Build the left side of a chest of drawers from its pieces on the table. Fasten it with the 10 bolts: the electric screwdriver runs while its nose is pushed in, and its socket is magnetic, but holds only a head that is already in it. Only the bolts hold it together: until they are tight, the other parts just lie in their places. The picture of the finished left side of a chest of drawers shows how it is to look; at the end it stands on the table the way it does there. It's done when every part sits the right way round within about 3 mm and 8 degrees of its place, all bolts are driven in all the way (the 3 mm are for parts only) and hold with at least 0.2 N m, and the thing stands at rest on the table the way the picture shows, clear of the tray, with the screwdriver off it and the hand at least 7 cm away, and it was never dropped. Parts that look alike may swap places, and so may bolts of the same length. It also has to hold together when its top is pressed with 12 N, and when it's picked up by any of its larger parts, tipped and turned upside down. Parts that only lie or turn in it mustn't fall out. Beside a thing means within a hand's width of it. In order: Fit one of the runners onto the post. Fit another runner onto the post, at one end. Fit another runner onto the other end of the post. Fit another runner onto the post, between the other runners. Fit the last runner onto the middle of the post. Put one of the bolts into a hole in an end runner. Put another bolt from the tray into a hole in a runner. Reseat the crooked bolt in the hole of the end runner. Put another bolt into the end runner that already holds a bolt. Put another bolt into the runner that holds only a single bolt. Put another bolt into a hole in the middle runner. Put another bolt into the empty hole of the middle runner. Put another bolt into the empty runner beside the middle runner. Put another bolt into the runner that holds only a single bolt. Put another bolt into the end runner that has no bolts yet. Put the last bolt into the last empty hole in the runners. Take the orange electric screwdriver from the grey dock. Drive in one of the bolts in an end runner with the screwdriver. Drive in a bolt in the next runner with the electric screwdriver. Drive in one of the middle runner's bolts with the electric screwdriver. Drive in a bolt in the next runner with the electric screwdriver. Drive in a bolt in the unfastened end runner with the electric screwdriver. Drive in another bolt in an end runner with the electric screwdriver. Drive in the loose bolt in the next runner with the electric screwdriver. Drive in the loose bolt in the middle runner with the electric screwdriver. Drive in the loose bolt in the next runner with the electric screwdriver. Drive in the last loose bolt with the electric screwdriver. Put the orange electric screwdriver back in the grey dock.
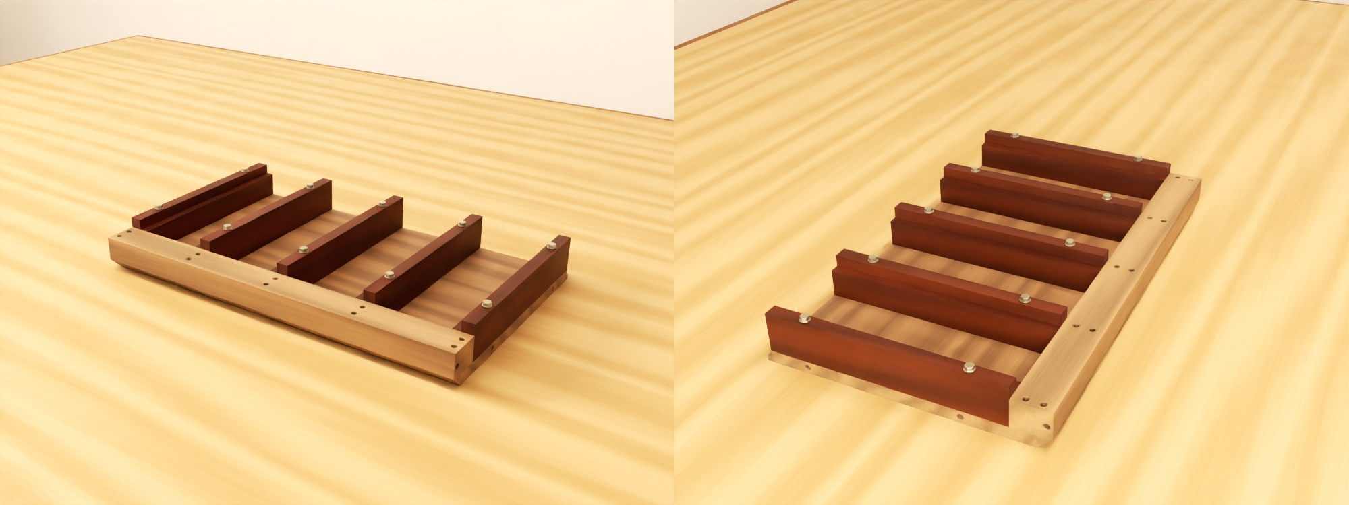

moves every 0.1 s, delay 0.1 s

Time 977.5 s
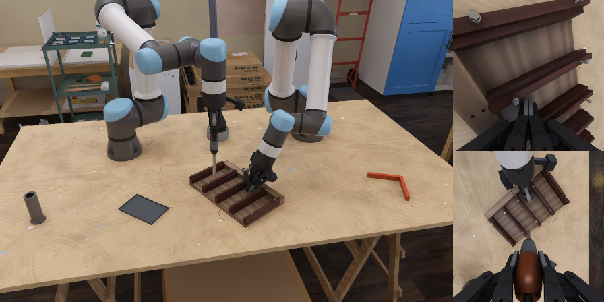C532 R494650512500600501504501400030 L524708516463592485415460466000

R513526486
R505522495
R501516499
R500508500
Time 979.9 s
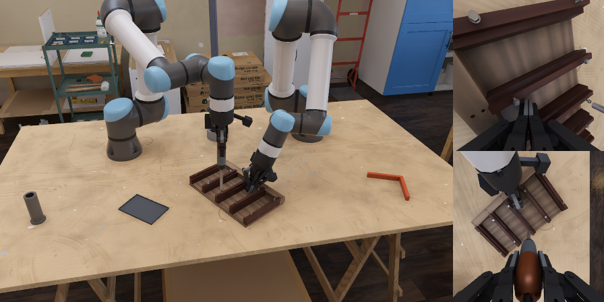C532 R499661506501600501504501400030 L524708516463592485415460466000

hold
hold
hold
hold
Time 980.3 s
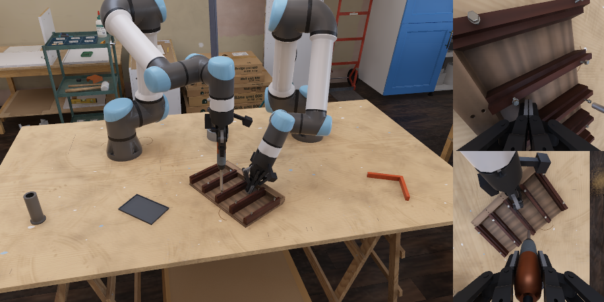C532 R499661506501600501504501400030 L524708516463592485415460466000

hold
hold
hold
hold
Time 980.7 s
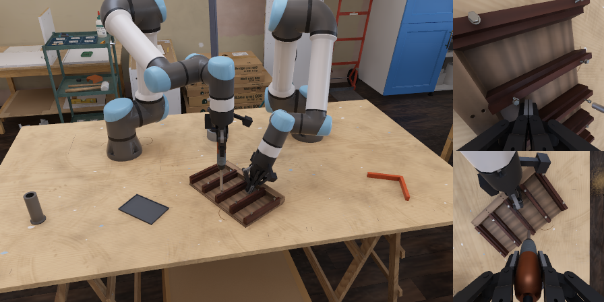C532 R499661506501600501504501400030 L524708516463592485415460466000

hold
hold
hold
hold
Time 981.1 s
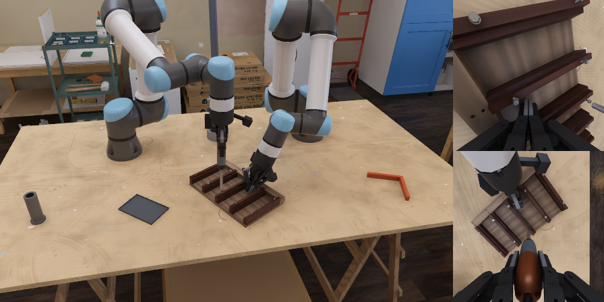C532 R499661506501600501504501400030 L524708516463592485415460466000

hold
hold
hold
hold
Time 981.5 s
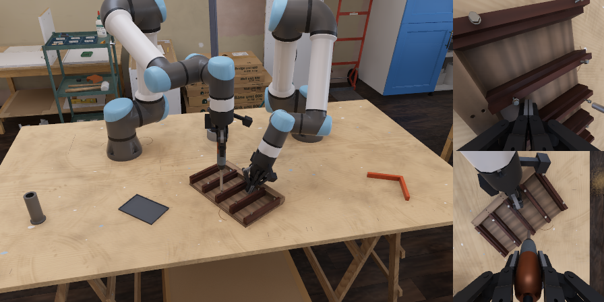C532 R499661506501600501504501400030 L524708516463592485415460466000

hold
hold
hold
hold
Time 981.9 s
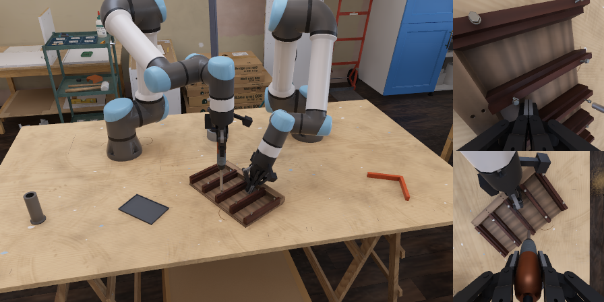C532 R499661506501600501504501400030 L524708516463592485415460466000

hold
hold
hold
hold
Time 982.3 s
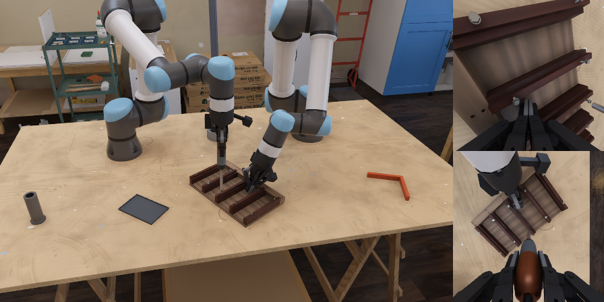C532 R499661506501600501504501400030 L524708516463592485415460466000

hold
hold
hold
hold
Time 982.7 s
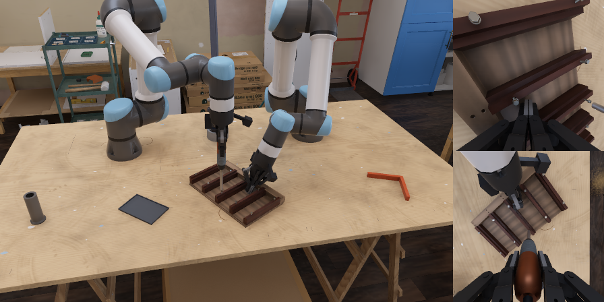C532 R499661506501600501504501400030 L524708516463592485415460466000

hold
hold
hold
hold
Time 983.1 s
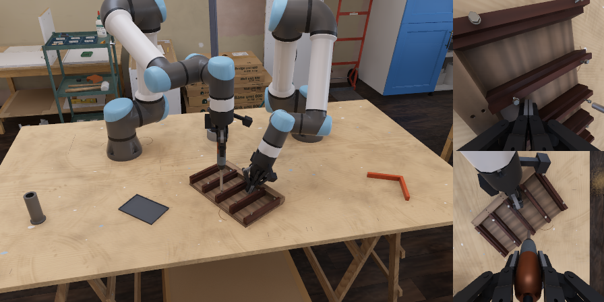C532 R499661506501600501504501400030 L524708516463592485415460466000

hold
hold
hold
hold
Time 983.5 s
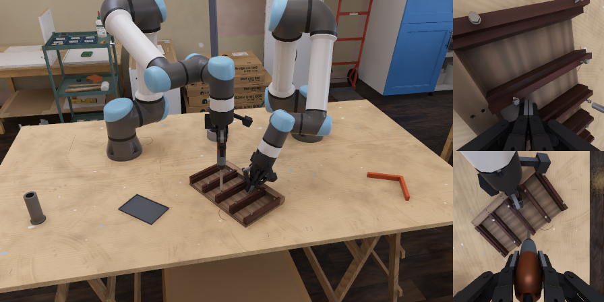C532 R499661506501600501504501400030 L524708516463592485415460466000

hold
hold
hold
hold
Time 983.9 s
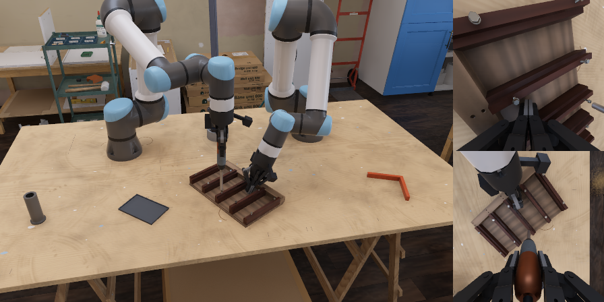C532 R499661506501600501504501400030 L524708516463592485415460466000

hold
hold
hold
hold
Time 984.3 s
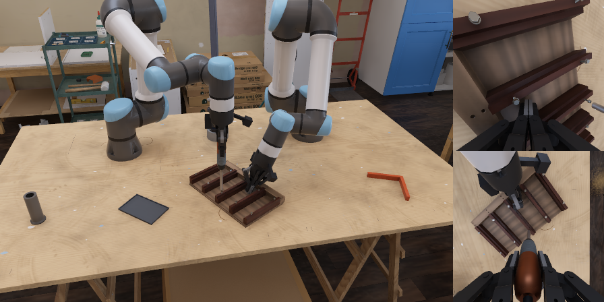C532 R499661506501600501504501400030 L524708516463592485415460466000

hold
hold
hold
hold
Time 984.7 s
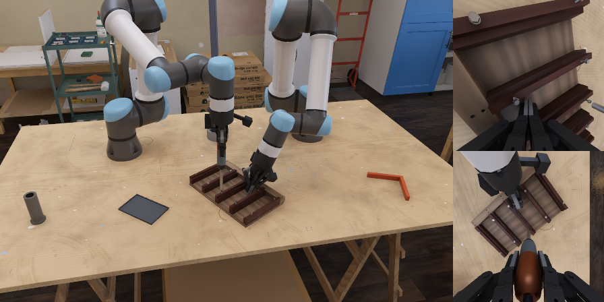C532 R499661506501600501504501400030 L524708516463592485415460466000

hold
hold
hold
hold
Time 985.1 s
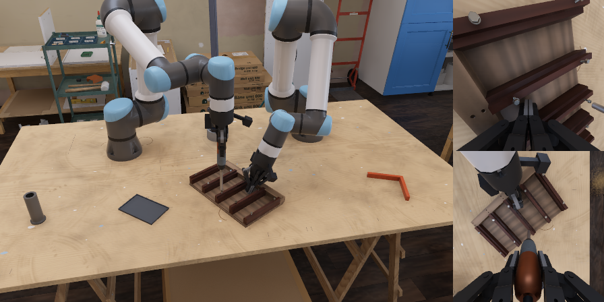C532 R499661506501600501504501400030 L524708516463592485415460466000

hold
hold
hold
hold
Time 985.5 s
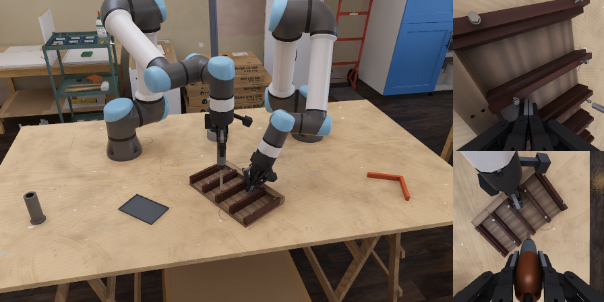C532 R499661506501600501504501400030 L524708516463592485415460466000

hold
hold
hold
hold
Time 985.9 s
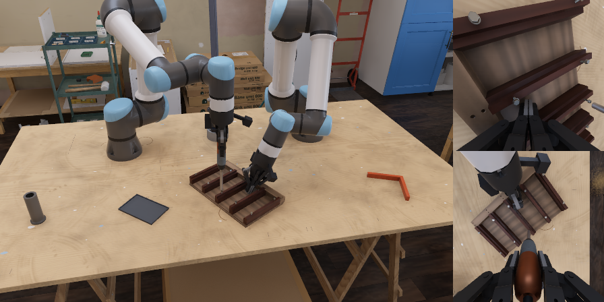C532 R499661506501600501504501400030 L524708516463592485415460466000

hold
hold
hold
hold
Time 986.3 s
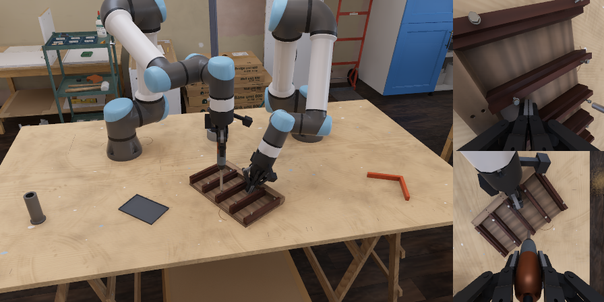C532 R499661506501600501504501400030 L524708516463592485415460466000

hold
hold
hold
hold
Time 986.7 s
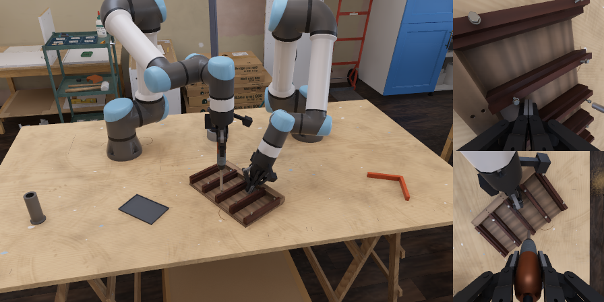C532 R499661506501600501504501400030 L524708516463592485415460466000

hold
hold
hold
hold
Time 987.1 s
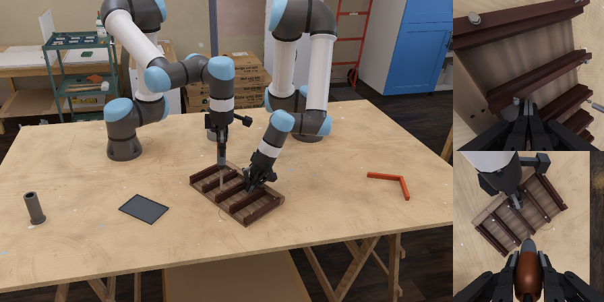C532 R499661506501600501504501400030 L524708516463592485415460466000

hold
hold
hold
hold
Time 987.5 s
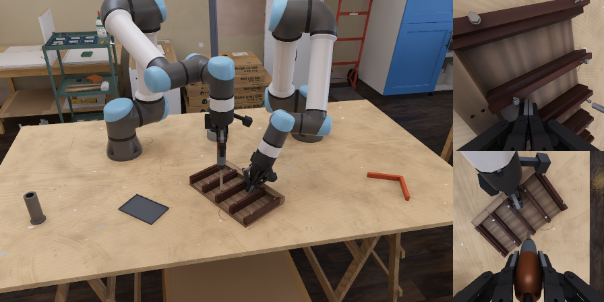C532 R499661506501600501504501400030 L524708516463592485415460466000

hold
hold
hold
hold
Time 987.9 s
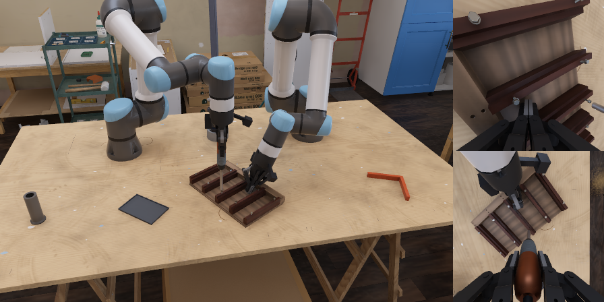C532 R499661506501600501504501400030 L524708516463592485415460466000

hold
hold
hold
hold
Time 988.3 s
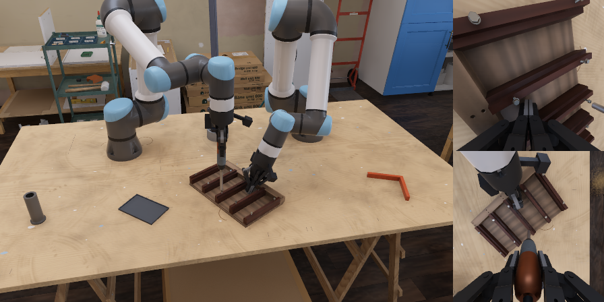C532 R499661506501600501504501400030 L524708516463592485415460466000

hold
hold
hold
hold
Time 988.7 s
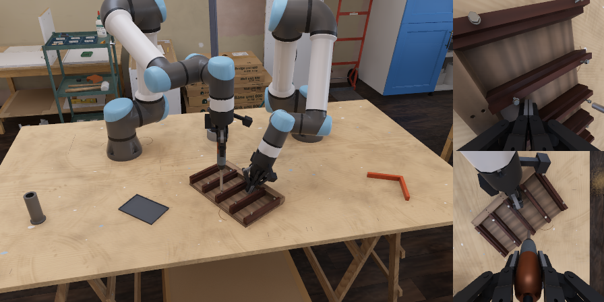C532 R499661506501600501504501400030 L524708516463592485415460466000

hold
hold
hold
R500500500
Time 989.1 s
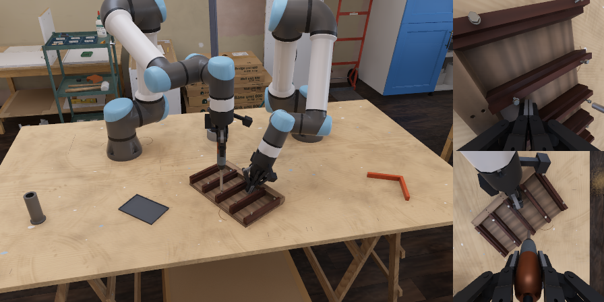C532 R499661506501600501504501400030 L524708516463592485415460466000

R500501499
R500503498
R500505499
R500506500
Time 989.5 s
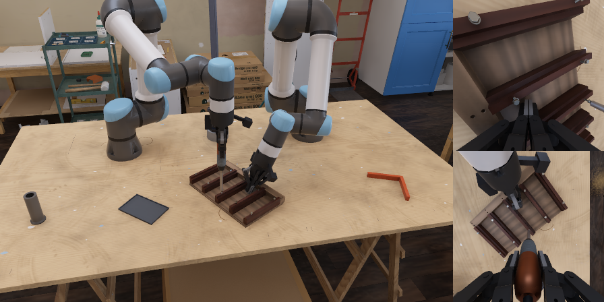C532 R499662506501600501504501400030 L524708516463592485415460466000

R500506500
R500506501
hold
hold
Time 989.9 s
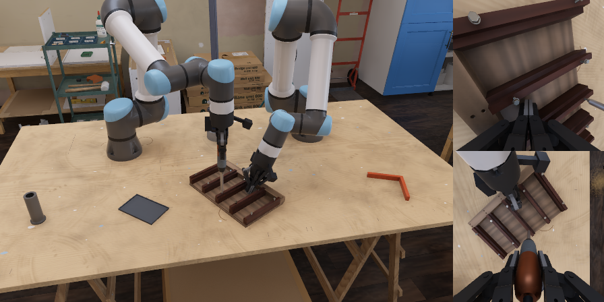C532 R500663506501600500504500400030 L524708516463592485415460466000

R499505500
R500505500
R500505500
hold
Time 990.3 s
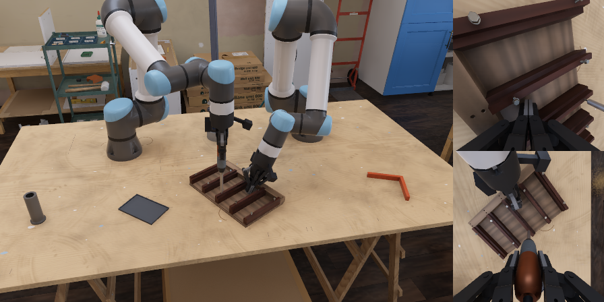C532 R499663506501600501504501400030 L524708516463592485415460466000

R500505500
hold
R500505501
R499505501
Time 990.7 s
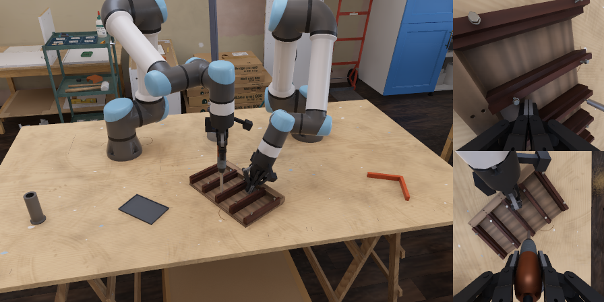C532 R500664506501600501504501400030 L524708516463592485415460466000

hold
R500505500
R500506500
hold
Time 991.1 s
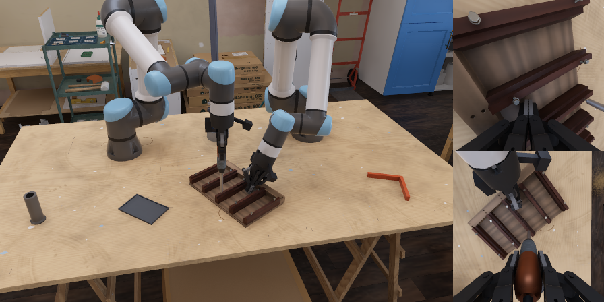C532 R500664506501600501504501400030 L524708516463592485415460466000

hold
hold
hold
hold
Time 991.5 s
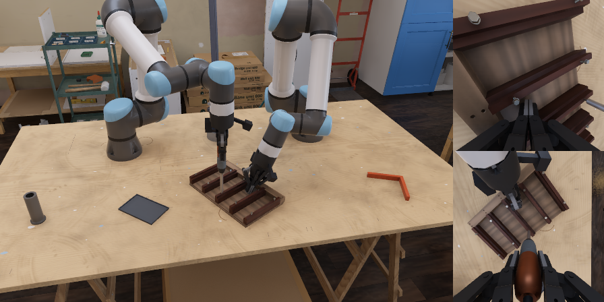C532 R499664506501600501504501400030 L524708516463592485415460466000

hold
hold
hold
R500506500
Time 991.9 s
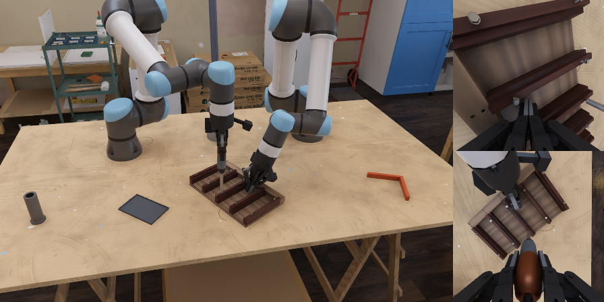C532 R499664506501600501504501400030 L524708516463592485415460466000

hold
hold
hold
hold
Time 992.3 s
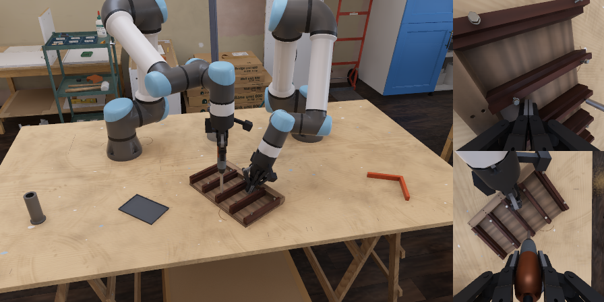C532 R500664506501600501504501400030 L524708516463592485415460466000

hold
hold
hold
hold
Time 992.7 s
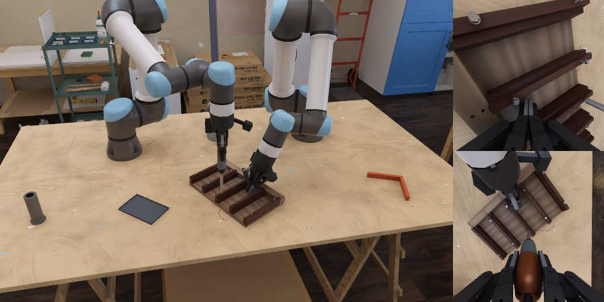C532 R500665506501600501504501400030 L524708516463592485415460466000

R499506501
hold
hold
R500505500
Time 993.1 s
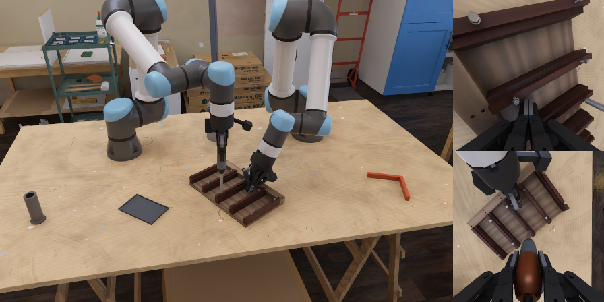C532 R499665506501600501504501400030 L524708516463592485415460466000

hold
hold
R500506501
hold
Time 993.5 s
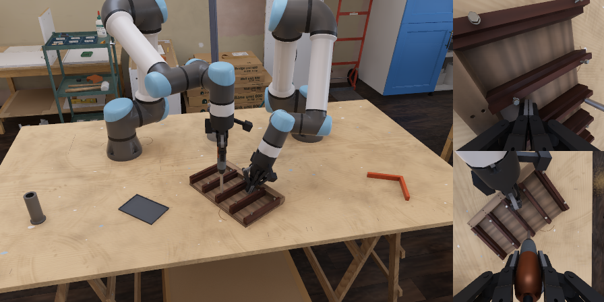C532 R500665506501600501504501400030 L524708516463592485415460466000

hold
hold
hold
hold
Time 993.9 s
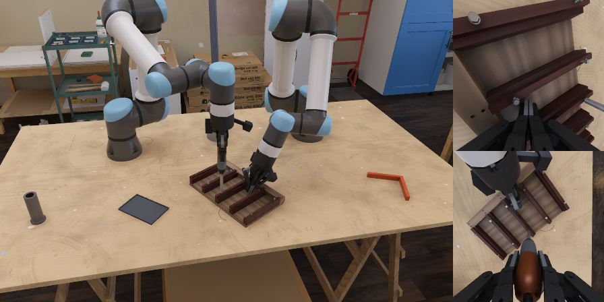C532 R500665506501600501504501400030 L524708516463592485415460466000

hold
hold
hold
R499506500
